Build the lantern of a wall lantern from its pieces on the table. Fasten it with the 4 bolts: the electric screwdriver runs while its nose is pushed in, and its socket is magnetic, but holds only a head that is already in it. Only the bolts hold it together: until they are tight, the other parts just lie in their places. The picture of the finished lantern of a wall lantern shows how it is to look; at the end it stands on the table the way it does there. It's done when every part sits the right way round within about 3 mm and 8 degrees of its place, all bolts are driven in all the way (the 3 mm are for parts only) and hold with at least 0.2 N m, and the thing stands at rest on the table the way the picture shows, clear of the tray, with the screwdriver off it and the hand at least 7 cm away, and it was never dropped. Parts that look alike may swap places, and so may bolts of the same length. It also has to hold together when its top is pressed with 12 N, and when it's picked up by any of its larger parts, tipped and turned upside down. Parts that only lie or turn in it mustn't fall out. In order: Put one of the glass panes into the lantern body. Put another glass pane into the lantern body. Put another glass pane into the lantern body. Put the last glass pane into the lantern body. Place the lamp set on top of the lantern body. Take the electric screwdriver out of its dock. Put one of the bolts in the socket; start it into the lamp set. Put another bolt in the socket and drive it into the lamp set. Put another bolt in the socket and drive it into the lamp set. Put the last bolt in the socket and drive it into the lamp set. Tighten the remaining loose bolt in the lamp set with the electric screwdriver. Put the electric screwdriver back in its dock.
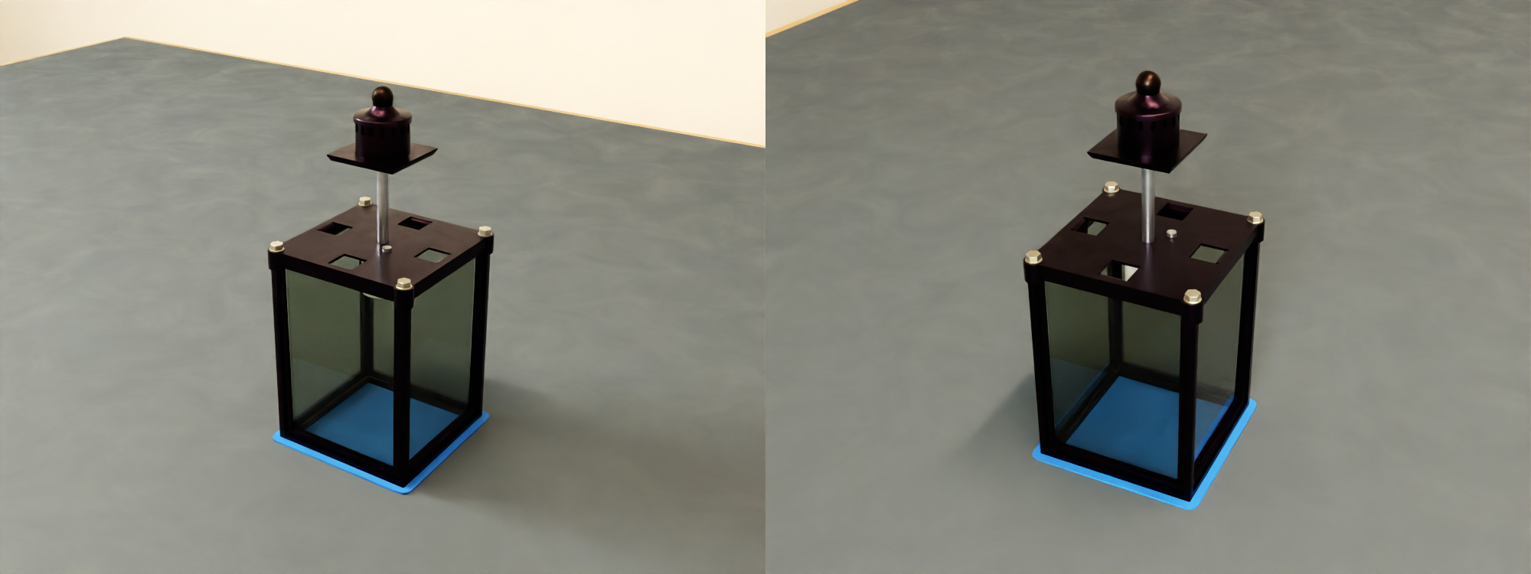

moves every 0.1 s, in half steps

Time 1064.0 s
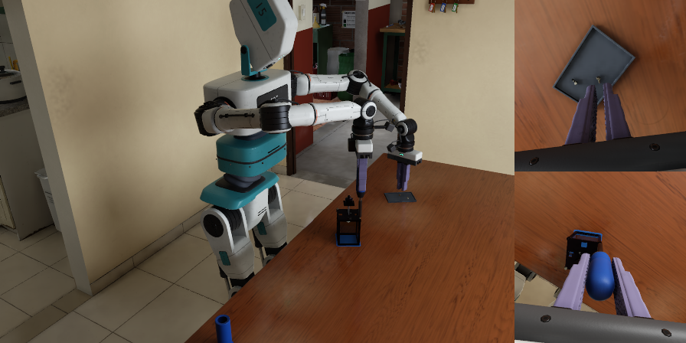C525 R578683602501600499491500400032e509609572 L639732693500600499432500573011e599631746

R500504500
R500504500
R500504500
hold
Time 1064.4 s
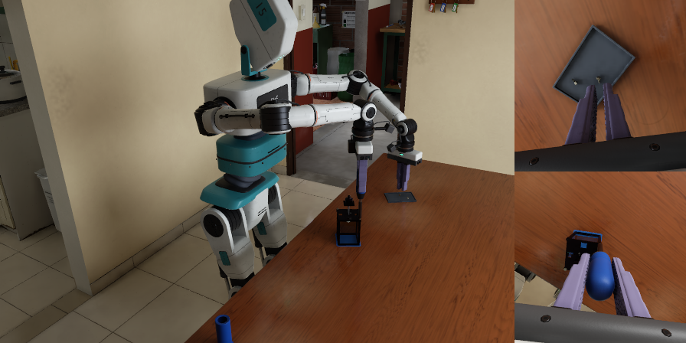C525 R578684602501600500491500400032e509609572 L639732693500600499432500573011e599631746

hold
hold
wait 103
L495506493500498500500
L489512488500494500500
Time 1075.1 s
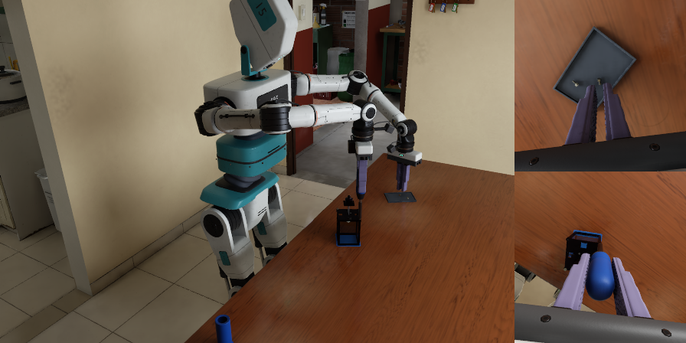C525 R578684602501600499491500400032e509609572 L639732692500600499431501572011e599631746

L488516486
L491516491500498500500
L497514495500498500500
L499512498
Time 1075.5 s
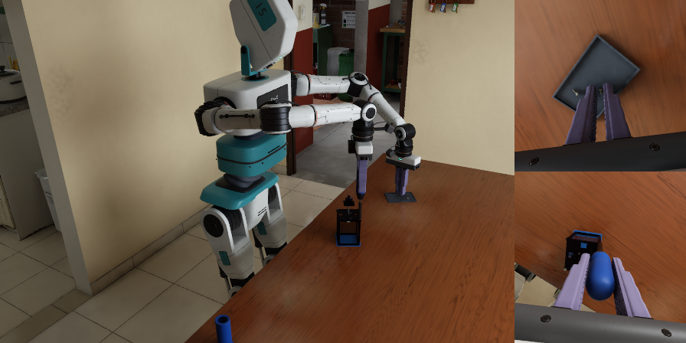C525 R578684602501600499491500400032e509609572 L637736690500600499429500571011e599633744

L500512497
L502512499
L500508500
hold
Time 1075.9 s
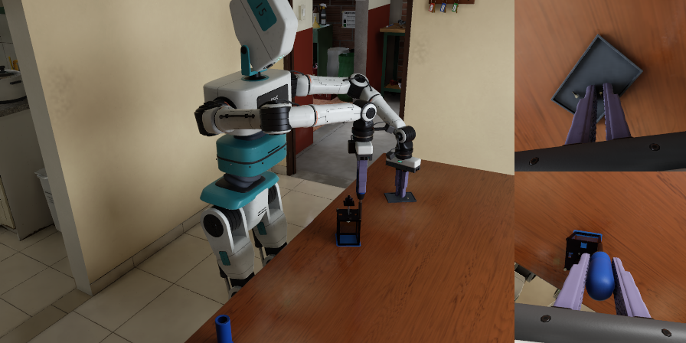C525 R578684602501600499491500400032e509609572 L637738690500600499429500571011e599634743

hold
L500500500500500500496
hold
hold
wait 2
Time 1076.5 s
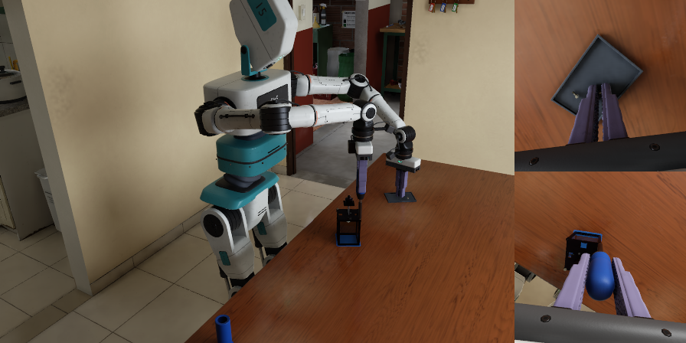C525 R578684602501600499491500400032e509609572 L637738690499600499429500571006e599634743

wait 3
L499498498
L500500493
L501500487
L500500486
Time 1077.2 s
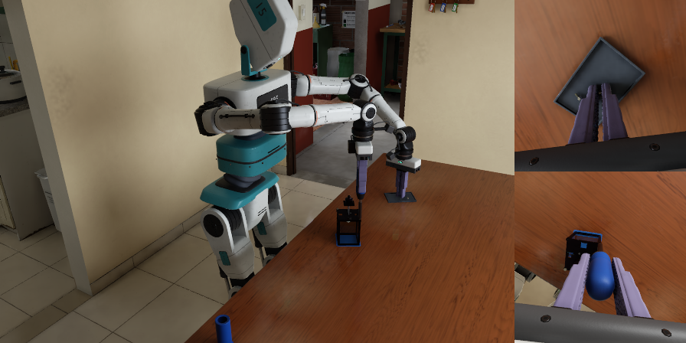C525 R578684602501600499491500400032e509609572 L637738689499600499430500571007e600634742

L500498490500500500504
hold
hold
hold
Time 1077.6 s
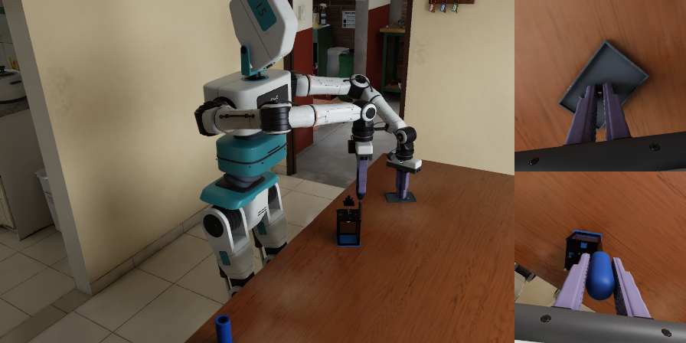C525 R578684602501600499491500400032e509609572 L637738687499600499430500571011e600634741

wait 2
L501500502
L506500508
L511498512
L512498514
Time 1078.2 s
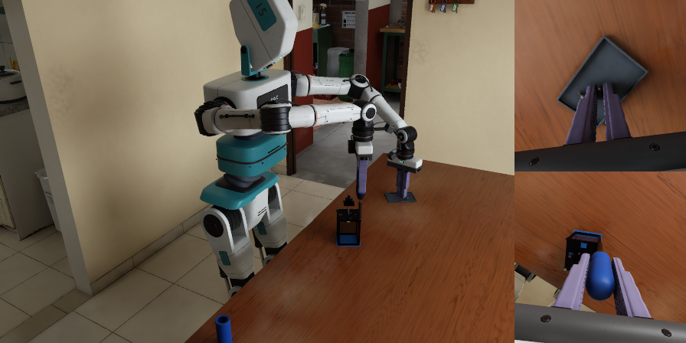C525 R578684602501600499491500400032e509609572 L638738689499600499430500571011e600634742

L510500510
hold
L501500502
hold
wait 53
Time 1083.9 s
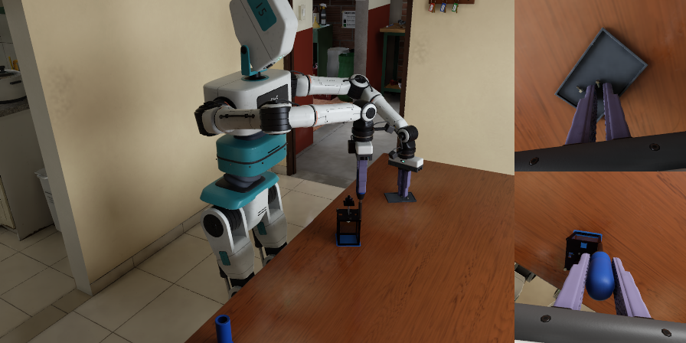C525 R578684602501600499491500400032e509609572 L640738690499600499430500571011e600634742

L500500500500498500500
L502502499499494498500
L502504499
L500504500500496500500
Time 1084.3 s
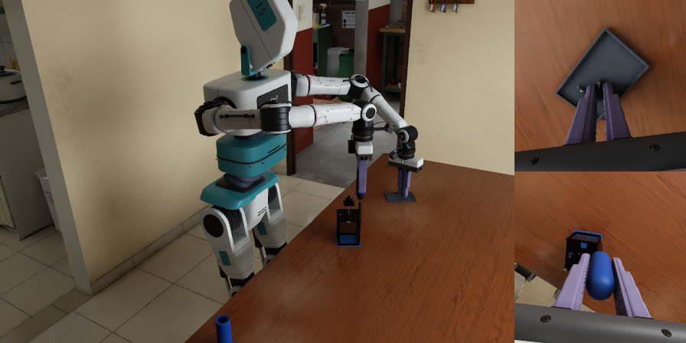C525 R578684602501600499491500400032e509609572 L640738690500600499427501569011e600635742

hold
hold
L500504500500500500496
hold
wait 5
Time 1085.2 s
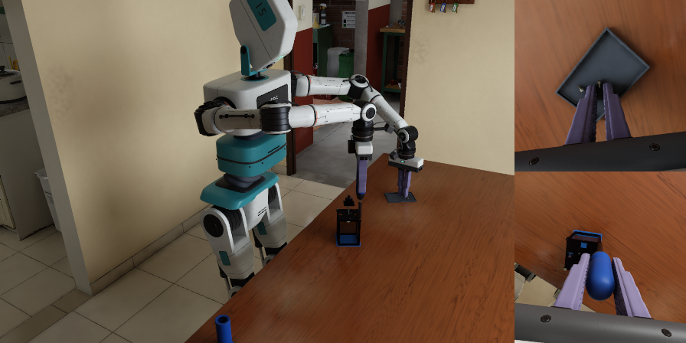C525 R578684602501600500491500400032e509609572 L640738690500600499427501568011e600635742

hold
L500504497500502500497
hold
hold
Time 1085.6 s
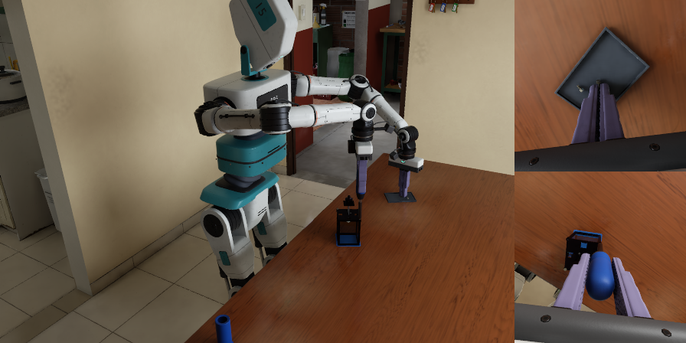C525 R578684602501600499491500400032e509609572 L640738690500600500427500568002e600635741

L499504498499500498500
hold
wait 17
L500500500
R501500502 L498492501
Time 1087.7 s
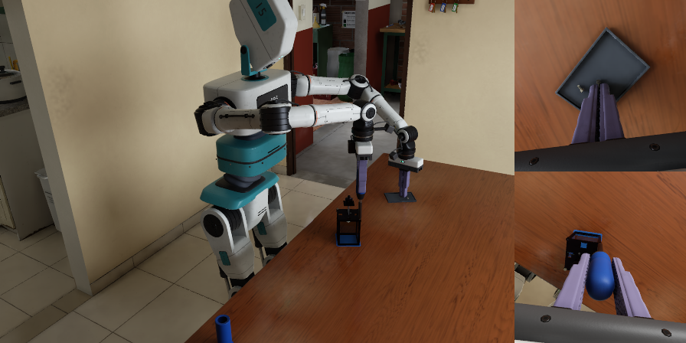C525 R578684602501600499491500400032e509609572 L640738690500600499427501568002e600635742

R501502502 L498480501
R500504500 L500468500
R500506500 L494460495497498502500
R500508500 L481454484491496504500
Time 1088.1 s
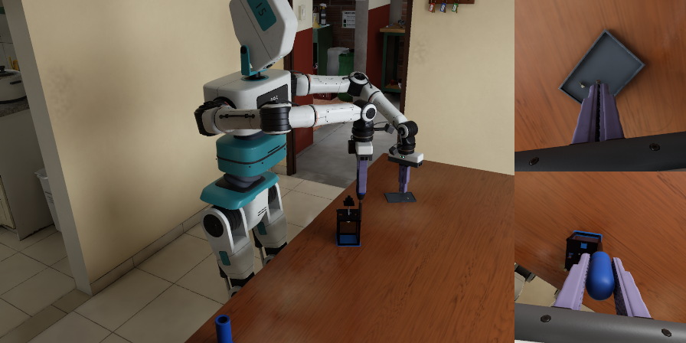C525 R578685603501600500491500400032e509610572 L639732690500600498427501568002e599632744

R499510498 L465456468483494507500
R499512498 L445468448474490511500
R499514498 L431478433464488515500e487498538
R500514500 L426480429461488517500
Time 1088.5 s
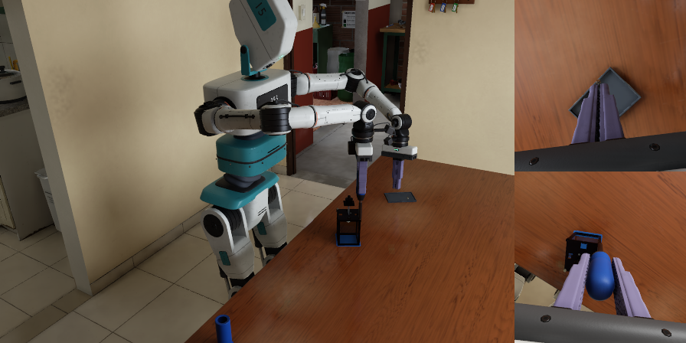C525 R578685602501600500491500400032e509610572 L628724679494598479422508562002e597630752

R500514500 L424478429460486520500
R500514500 L421480428459486521500
L421480428459488521500
L421478428460488523500
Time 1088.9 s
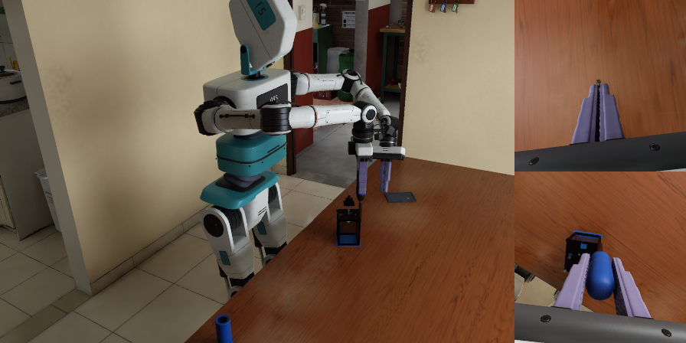C525 R578686603501600499491499400032e510610572 L611719664484585450414513550002e594633760

R497514500 L421476428460488523500
L419474430460490523500
L418472431459490526500e490532510
R500512500501500502500 L418474431461492527500
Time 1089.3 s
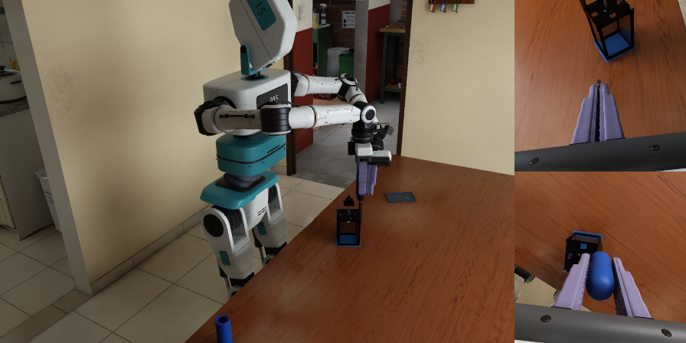C525 R578686603501600499491499400032e509610572 L593713648476563426408510539002e591639763

L421476433462492526500
R500514500 L423476439464492525500
L432478445469494522500
L447484449475496517500
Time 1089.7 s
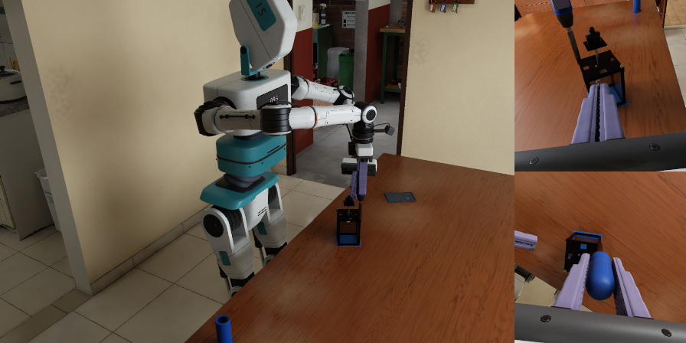C525 R578686603501600499491499400032e510610572 L576708635471536411405503532002e587653762

L463490450484498511500
L476500451492498506500
L484506453497500502500
L489508459
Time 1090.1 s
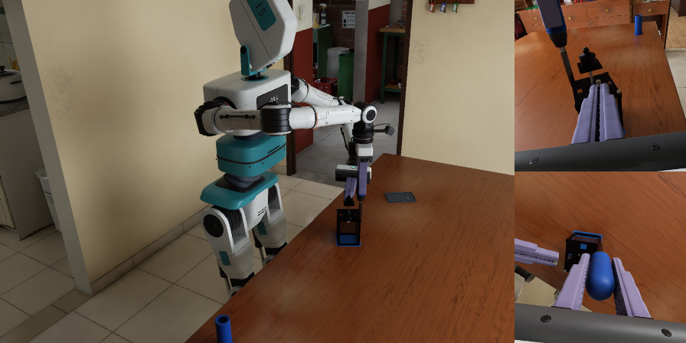C525 R578686603501600499491499400032e510610572 L570707624470527409405500531002e586662755

L491506470
L495504486
hold
hold
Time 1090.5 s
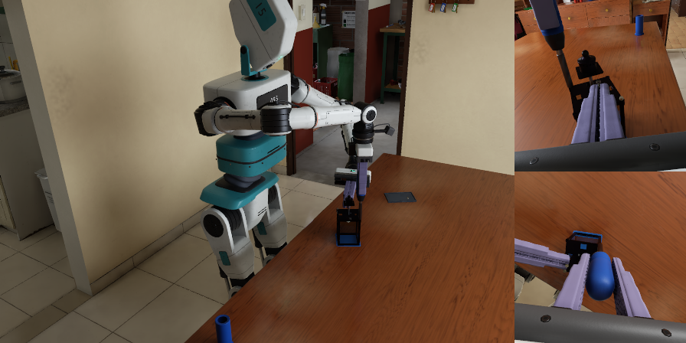C525 R578686603501600499491499400032e510610572 L569708620470527409405500531002e587663751

hold
hold
hold
hold
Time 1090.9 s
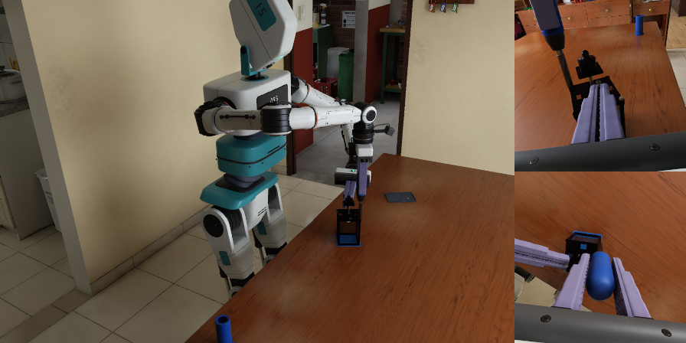C525 R578686603501600499491499400032e510611572 L569708620470527409405500531002e587663752

hold
hold
R497512500
hold
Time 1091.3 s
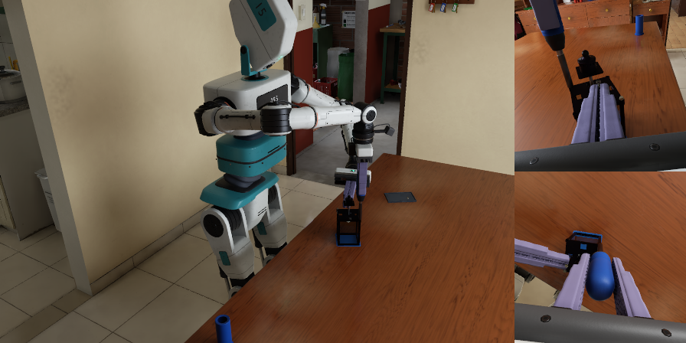C525 R578686603501600499491500400032e510611572 L569708620470527409405500531002e587663752

hold
hold
hold
hold
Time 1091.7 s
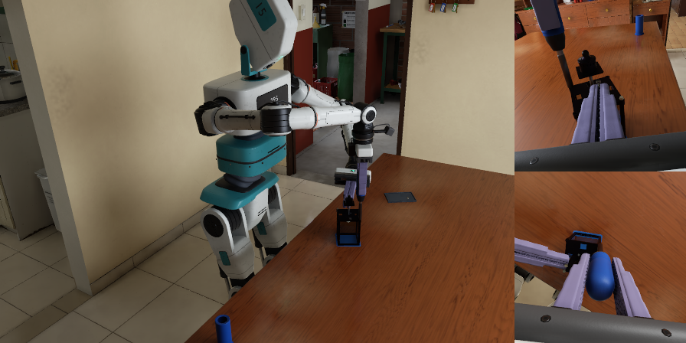C525 R578686603501600499492500400032e509611572 L569708620470527409405500531002e587663752

hold
hold
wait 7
R497506500
R497498500
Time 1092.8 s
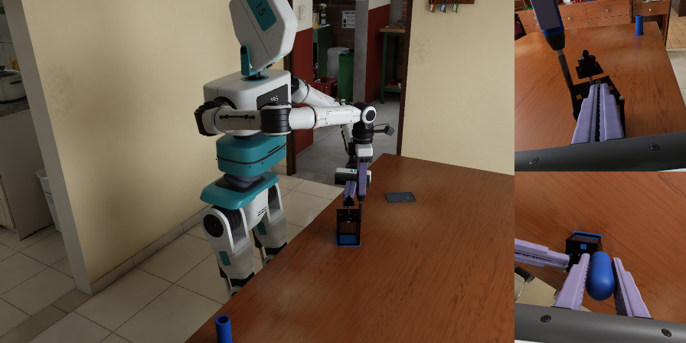C525 R578686602501600500491500400032e509610572 L569708620470527409405500531002e587663752

R497496500
hold
hold
R499506498
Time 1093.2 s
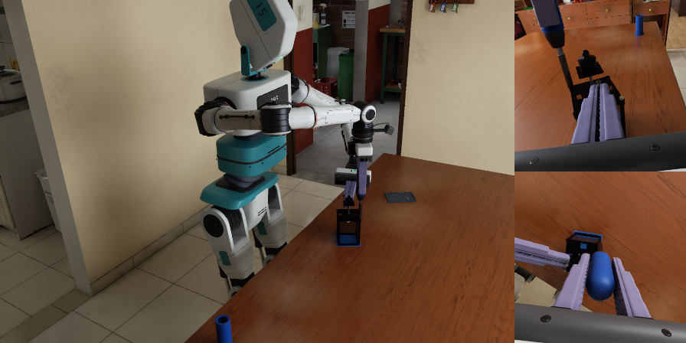C525 R578685602501600500491500400032e509610572 L569708620470527409405500531002e587663752

R500510500
R500514500
R500514500
hold
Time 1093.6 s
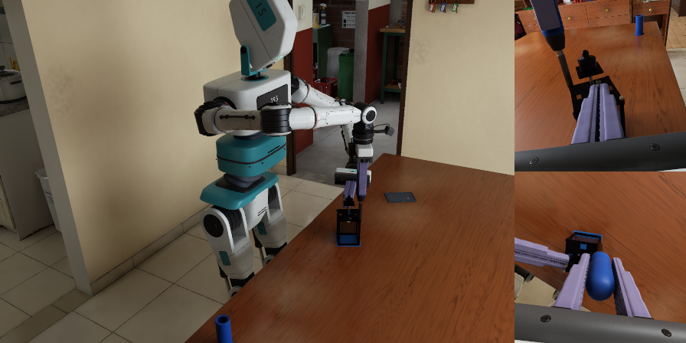C525 R578686602501600500492500400032e510611572 L569708620470527409405500531002e587663752

hold
hold
hold
hold
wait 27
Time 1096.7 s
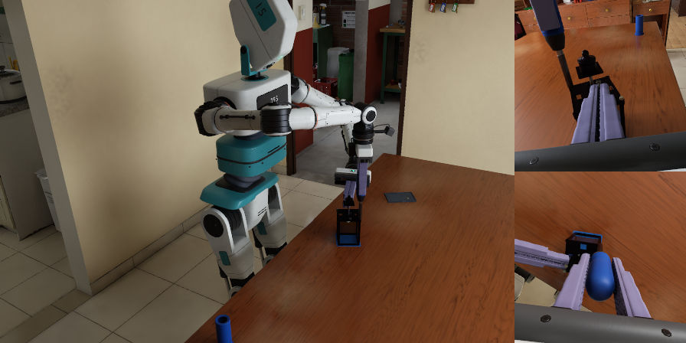C525 R578686602501600500491500400032e510611572 L569708620470527409405500531002e587663752

hold
hold
hold
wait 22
L502502499
